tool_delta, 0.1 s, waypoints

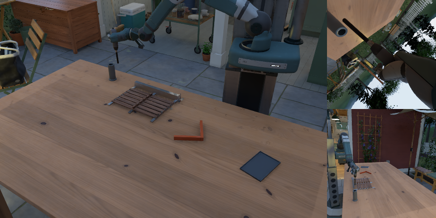R -305 601 1665, -52 7 85, -84 11 -53, 0, tips 35 63 103, 20 38 68, 6 35 70. Base. Camera 880, -1 55 83, 100 1 0

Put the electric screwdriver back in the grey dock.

R499499556505502502500t500501499i501508489m499508487 B500500500
